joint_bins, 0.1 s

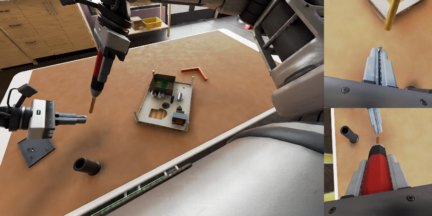R joints 102 32 -91 100 -61 63 -31, 419 13 1050, -6 57 -82, 100 9 0, 31. L joints 61 64 -73 110 -68 52 -55, 411 143 902, 6 -73 -68, -100 -8 1, 2. Torso joints 387. Base. Head -25 54. Camera 107 -31 1250, 53 -25 -81, -42 -91 0

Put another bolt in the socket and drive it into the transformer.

127 127 127 129 126 126 129 1 128 128 128 128 128 128 128 1 128 128 128 128 128 128
